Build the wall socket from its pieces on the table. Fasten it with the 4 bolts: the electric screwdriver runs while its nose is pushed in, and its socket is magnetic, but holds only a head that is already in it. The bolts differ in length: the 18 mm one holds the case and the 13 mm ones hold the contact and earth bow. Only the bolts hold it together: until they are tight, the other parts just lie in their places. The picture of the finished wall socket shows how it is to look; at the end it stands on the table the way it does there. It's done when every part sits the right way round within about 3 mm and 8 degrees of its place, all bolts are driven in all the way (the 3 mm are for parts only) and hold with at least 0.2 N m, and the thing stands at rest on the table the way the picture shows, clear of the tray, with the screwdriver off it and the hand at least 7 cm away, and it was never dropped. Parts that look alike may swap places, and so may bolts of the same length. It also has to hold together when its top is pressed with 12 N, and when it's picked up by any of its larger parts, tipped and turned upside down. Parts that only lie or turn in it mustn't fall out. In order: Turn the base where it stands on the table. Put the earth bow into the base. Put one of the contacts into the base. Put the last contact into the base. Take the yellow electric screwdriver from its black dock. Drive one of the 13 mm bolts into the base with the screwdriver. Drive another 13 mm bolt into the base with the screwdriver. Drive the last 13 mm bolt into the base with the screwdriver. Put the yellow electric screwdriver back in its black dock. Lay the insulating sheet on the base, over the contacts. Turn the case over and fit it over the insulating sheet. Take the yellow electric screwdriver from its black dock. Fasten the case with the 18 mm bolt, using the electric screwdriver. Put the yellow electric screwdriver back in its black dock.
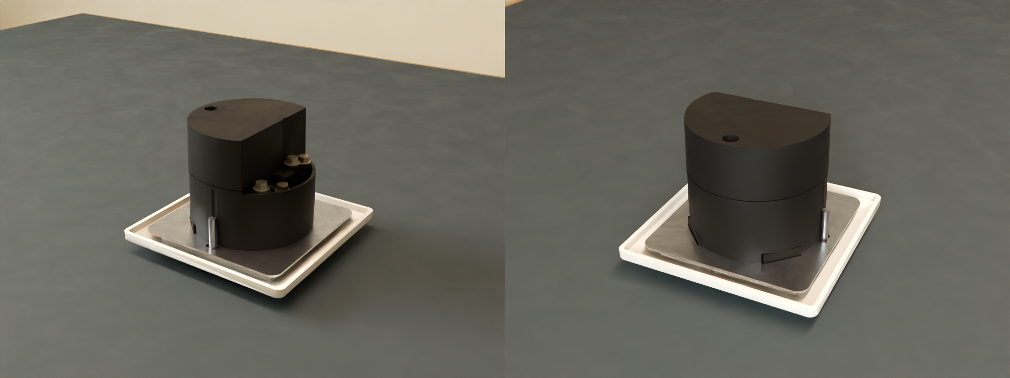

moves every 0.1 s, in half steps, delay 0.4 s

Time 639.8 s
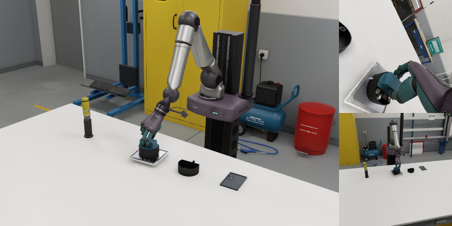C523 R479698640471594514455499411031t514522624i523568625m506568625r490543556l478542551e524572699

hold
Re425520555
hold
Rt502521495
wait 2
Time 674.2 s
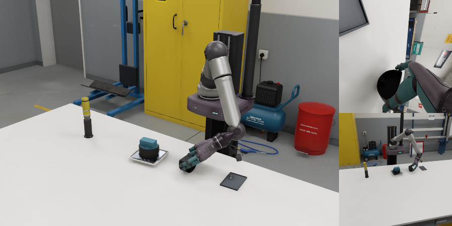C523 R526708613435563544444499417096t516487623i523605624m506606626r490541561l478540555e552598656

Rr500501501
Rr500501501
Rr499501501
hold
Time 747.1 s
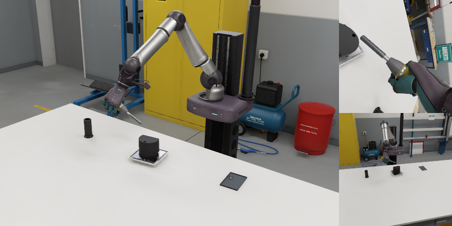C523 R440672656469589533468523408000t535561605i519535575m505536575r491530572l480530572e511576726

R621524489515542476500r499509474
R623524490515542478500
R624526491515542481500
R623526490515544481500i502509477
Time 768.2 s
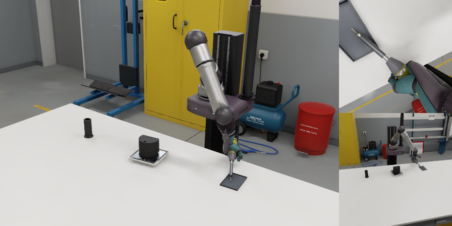C523 R587712633582557502445579525000t535561604i520535574m505536575r491529571l480528570e531588670

R497500494
R497500494
R497498494
R497498494
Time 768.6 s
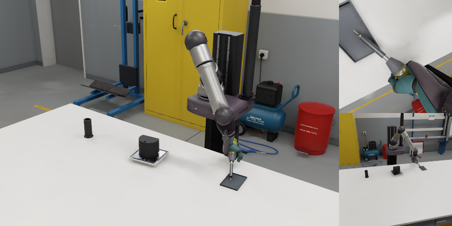C523 R587712632582557502445579525000t535561604i520535574m505536575r491529571l480528570e531589670

R497498494
R497500494
R498500496l497512475
R498500496
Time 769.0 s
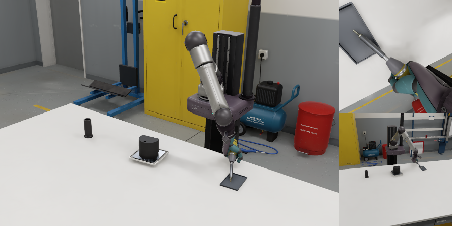C523 R586713630582557502445579525000t535561604i520535574m505536575r491529571l480528570e531590669

R498498496
hold
hold
hold
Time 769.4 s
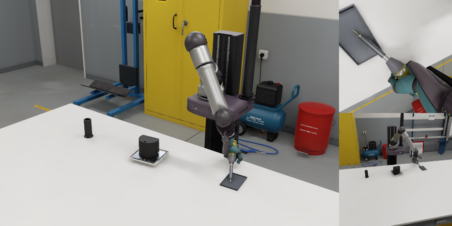C523 R586713629582557502445579525000t535561604i520535574m505536575r491529571l480528570e531590669

hold
Rl498513475
hold
hold
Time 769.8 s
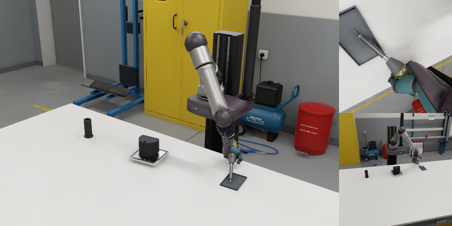C523 R586713628582557502445579525000t535561604i520535574m505536575r491529571l480528570e531590668

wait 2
R499496501
R499494501
R500492503m499507476
R500488503
R500484508
R502482513t499511494m500507476
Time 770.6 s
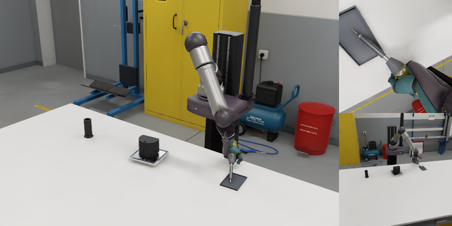C523 R586713628582557502445579525000t535561604i520535574m505536575r491529571l480528570e531590668

R502480518
R503480520
R502482518
R502484513
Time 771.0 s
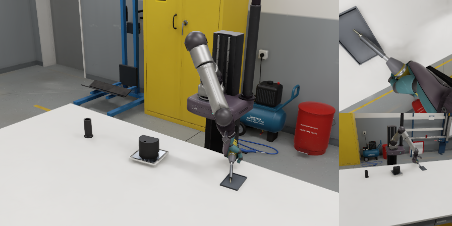C523 R586712629582557502445579525000t535561604i519535574m505536575r491529571l480528570e531590669

R500490508
hold
hold
hold
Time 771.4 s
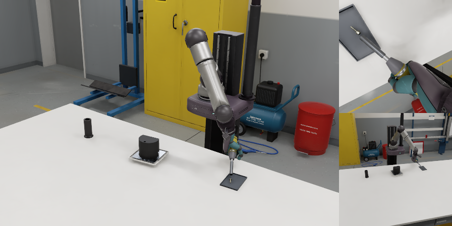C523 R587709631582557502445579525000t535560605i519535574m505536575r491529571l480528570e531587672

hold
Rt499512492
hold
Rm501507476
hold
hold
hold
Rm500507476
hold
Rl497512475
Rt498511493
hold
hold
Rt499511494
Rl498513475
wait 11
Rt499512492
hold
hold
hold
hold
hold
hold
hold
Rt499511493
hold
hold
hold
Rt499511494
hold
hold
hold
Rm499507476
R499498501
R499502499499502499500
R497506494498502496500m500507476
R496512490498502493500l497512475
R496514490498502493500
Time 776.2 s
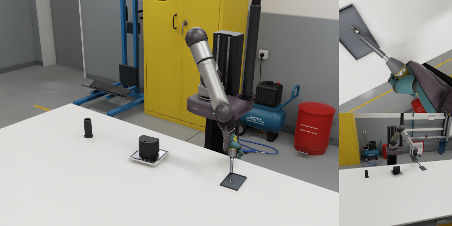C523 R587708632582557502445579525000t535561605i519535574m505536575r491529571l480528570e532586673

R497512492
hold
R499502499t498512492
Rl498513475
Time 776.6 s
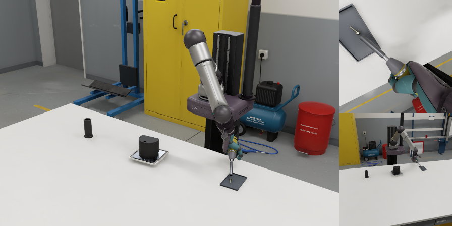C523 R587710631584554501447581526000t535561605i519535574m505536575r491529571l480528570e530588672

R499498501
Ri502509477
hold
hold
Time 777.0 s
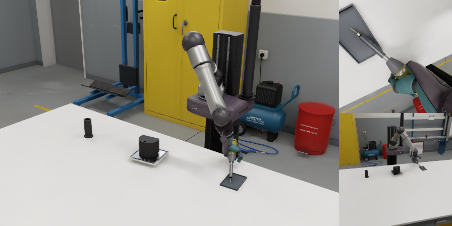C523 R586711630585553501449582526000t535561605i519535574m505536575r491529571l480527570e528590670

Rm501507476
Rt499511493
R499498501
R500498500m500507476
R499498499t499511494
R499498499
R497498497
R498498496
R497498494
R497498494
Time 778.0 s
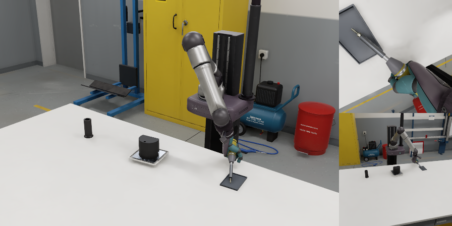C523 R586711629585553501449582526000t535561604i520535574m505536575r491529571l480528570e528590670

R497500494
R498500493i501509477
R498500493
R498498493
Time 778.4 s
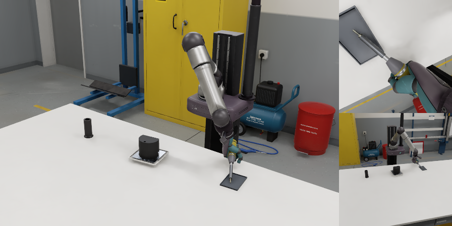C523 R586712628585553501449582526000t535561605i520535574m505536575r491529571l480528570e528591669

R498498496
R498498496
R498498496
R498498496
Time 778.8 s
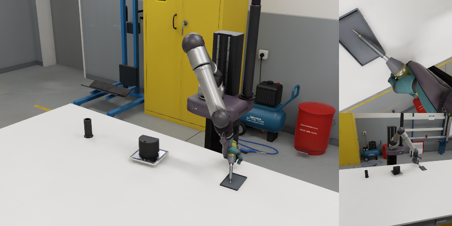C523 R586712627585553501449582526000t535561605i520535574m505536575r491529571l480528570e528592669

R498498496
Rt498512492
hold
R499498501
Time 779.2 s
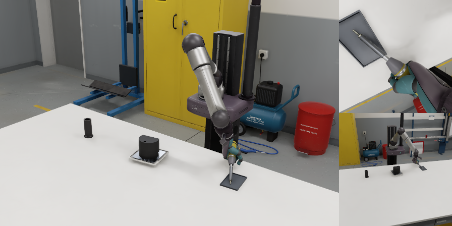C523 R586712626585553501449582526000t535561605i520535574m505536575r491529571l480528570e528592668

hold
hold
Rt499511493
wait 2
Rt499511494
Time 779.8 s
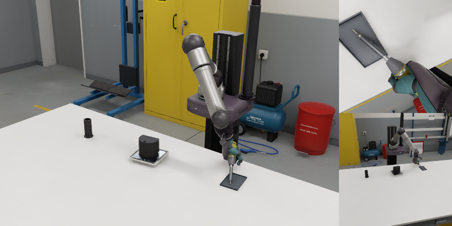C523 R586712625585553501449582526000t535561604i519535574m505536575r491529571l480528570e528592668

R500496503
R500494503
R500490503
R500488506
R500484508
R500480514
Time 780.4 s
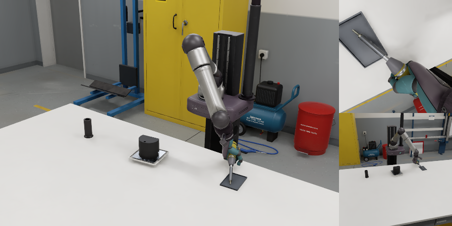C523 R586712625585553501449582526000t535561605i519535574m505536575r491529571l480528570e528592668

R500478517
R502480518e493488519
R500484517
R499488513
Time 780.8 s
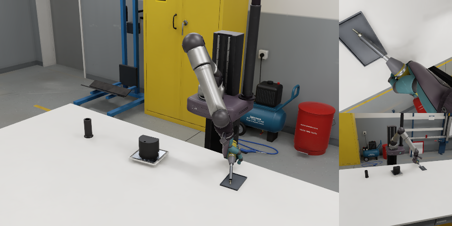C523 R586711625585553501449582526000t535561605i519535574m505536575r491529571l480528570e528592669

hold
R500494506
hold
hold
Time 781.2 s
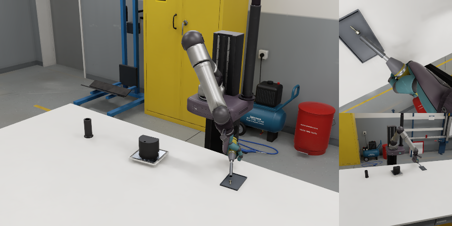C523 R586708628585553501449582526000t535561605i519535574m505536575r491529571l480528570e528589671

hold
Rt499512492
hold
Rm499507476l497512475
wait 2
Rm500507476
hold
Rt499511493l498513475
hold
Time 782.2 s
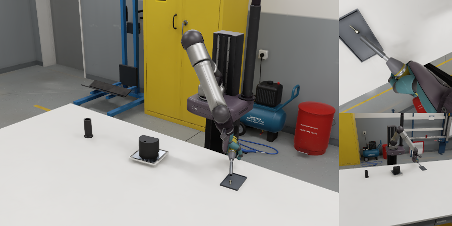C523 R586708628585553501449582526000t535561604i519535574m505536575r491529571l480527570e527589672

hold
hold
hold
Rt499511494
hold
hold
hold
Rt498512493m501507476
hold
hold
hold
Rm500507476
hold
hold
hold
hold
Rt499512492
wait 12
Rt499511493i502509477
hold
hold
hold
hold
hold
hold
hold
Rt498511494
hold
hold
hold
hold
hold
hold
Ri501510477
hold
Rt499512493
hold
hold
hold
hold
Rm499507476
Rt499512492
hold
Rm500507476
hold
hold
hold
hold
hold
hold
hold
hold
hold
Rm501507476
hold
hold
hold
Rt498511493m500507476
hold
hold
Rt499511494
Rl497512475
hold
hold
hold
hold
Ri502509477l498513475
hold
R499494501
R497488500499500501500
R491480497497502503500
R477472495492502506500
R457466490488502510500t498512492
R435464482482502516500
R415468477478504520500
R399472475477504525500
R386476477474504527500
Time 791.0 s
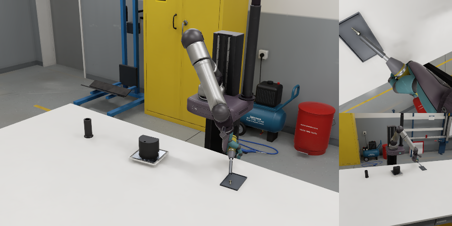C523 R585706628585553500448582525000t535561605i520534574m505536575r491529571l480528570e528587674

R381478480472502529500
R372478483471500530500
R368480488471498530500t499511494
R364480492471496533500
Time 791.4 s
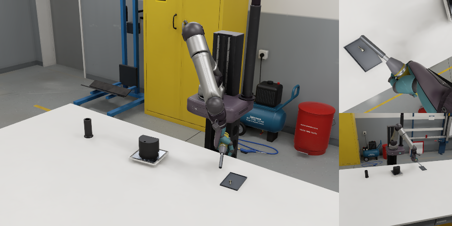C523 R573701624579561492441579517000t535561604i520534574m505536575r491529571l480528569e529581681

R364478498471492533500
R360476502471490536500
R359474509471488536500
R360474516473486537500
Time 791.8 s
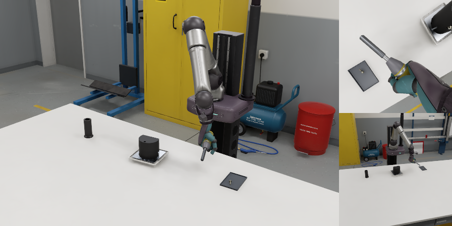C523 R552698620569570481430571506000t535561604i520534574m505536575r491529571l480527569e530576689

R360474522473484537500
R365476529474482539500i501510477
R368476537474480539500
R377474542474476539500
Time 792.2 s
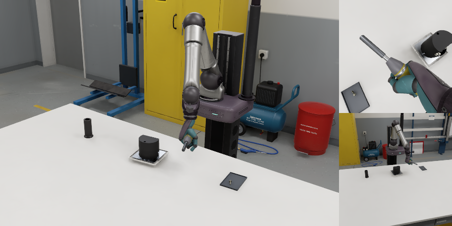C523 R530696619557578473418557491000t535561605i520534574m505536575r491529571l480527569e530573695

R385474551477474539500
R397472556478472537500
R408472562480470536500t499512492e461502567
R418470568481468534500
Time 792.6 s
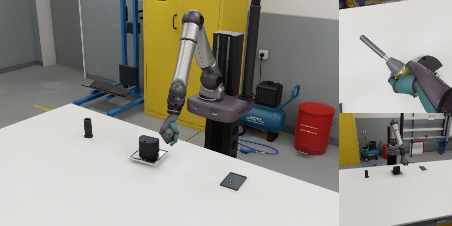C523 R507692622543583465410536476000t535561605i519534574m505536575r491529570l480527569e529571701

R431470575482466533500
R442468581484464532500e471504591
R457468586484464529500
R472468590485462527500
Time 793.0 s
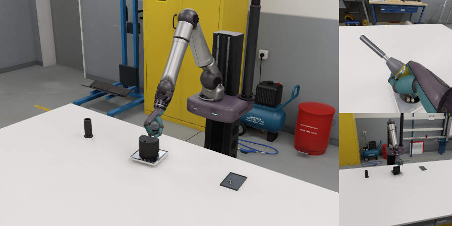C523 R489689630531586460410513458000t535561605i519534574m505536575r491528570l480527569e523571710

R488470591485462524500
R504472592486462523500t498511493
R519474590486464517500
R527476584488468516500
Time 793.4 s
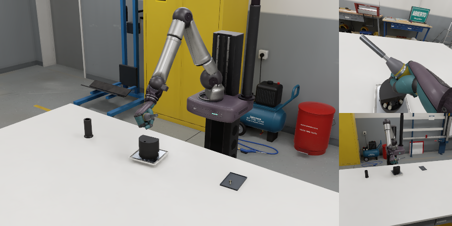C523 R478684642523587457419493441000t535561604i519534574m505536575r491528570l480527569e518571724

R532478577489472512500t499511494
R531480563490476507500i502510478
R527484547493482504500
R519488529494488503500
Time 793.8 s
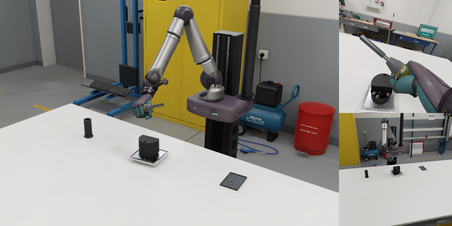C523 R477679657520587455435477427000t535561604i519534574m505536575r491528570l480527569e520570734

R510492515m499507476
R504496507
Rl498513476
hold
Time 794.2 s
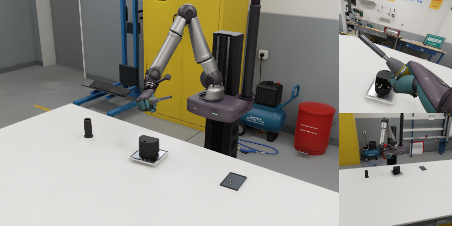C523 R481676668522585452448469421000t535561605i520534574m505536575r491528570l480527569e525569738

R501498501501500499500m500507476
hold
hold
hold
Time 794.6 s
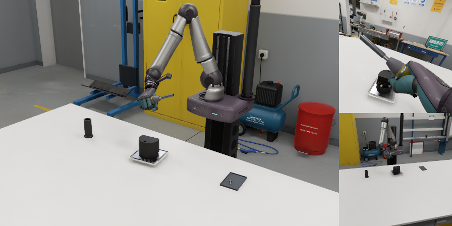C523 R483676670522585452450467420000t535561605i520534574m505536575r491528570l480527569e525569738

hold
hold
hold
Rl497513477
hold
Rm501507476
Rl498513477
hold
hold
hold
Rt498512492
Rm500507476
Rr499511477
hold
hold
hold
Rt499511494
Ri501510479
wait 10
Rr498511477
hold
hold
Ri502510479m500507476
Rt498512492
hold
hold
Rr499511477l498514478
hold
hold
R496498496500502500500
R491500489501506499500t499511494
R482504475503512497500
R474508461504518493500l497513477
R466512446505526491500
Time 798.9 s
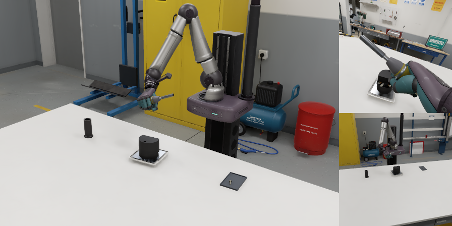C523 R483676670523585452450468420000t535561604i520534574m505536575r491528570l480528570e525569738

R463516434508532488500
R466518426511536486500e473512477
R471518423514538483500
R483520423515540478500
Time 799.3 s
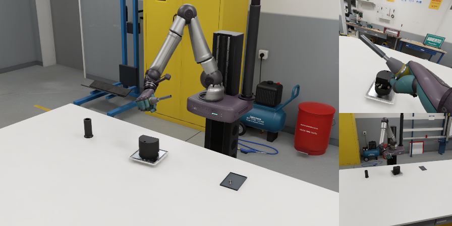C523 R481676667522585452446469421000t535561605i520534574m505536575r491528570l480528570e523569737

R497520422516540477500
R515520426518538476500
R531520430521536473500
R545520435522536471500
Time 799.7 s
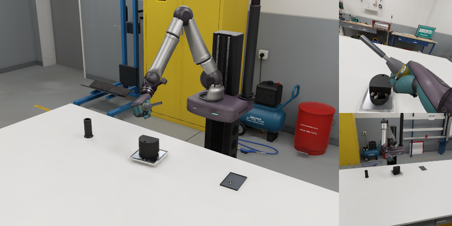C523 R474680655520585452430479432000t535561605i520534574m505536575r491528570l480527569e518571734

R558520439522534468500
R571518443522532468500t499512492
R582518449523528467500l498513477
R595520453525526465500
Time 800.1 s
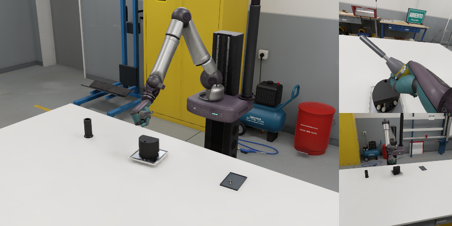C523 R475684643523587456415495448000t535561605i520534573m505536575r491528570l480528569e517572725

R605520457526524464500
R617522462526524464500
R627520469526522464500
R635520474527518465500t498511493e506510459
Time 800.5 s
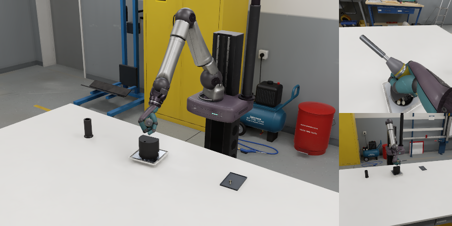C523 R486688633531587461408518465000t536561604i520534573m505536575r491528570l480528569e522571713

R638518480527516465500
R640516484526514464500r498511478
R640516490526514464500t498511494
R641516494525512465500
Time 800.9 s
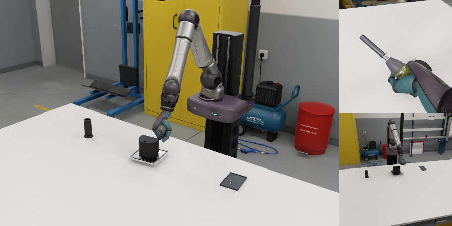C523 R504692626544584468410540482000t536561604i520534573m505536575r491528570l480528569e525571705

R640516495525510468500
R640516498525508468500
R639514502523506470500e490528452
R636514505522506468500
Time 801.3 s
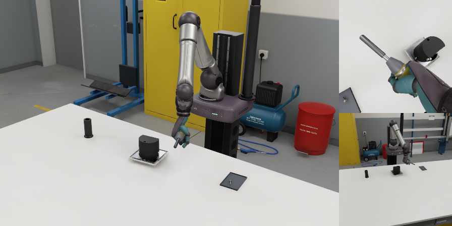C523 R527695623558578476419559497000t535561604i520534573m505536575r491528570l480528569e525573699

R632514510521504470500
R629514513521504470500r499511478
R626514515521502473500l497513478
R615516516518502476500i501510480
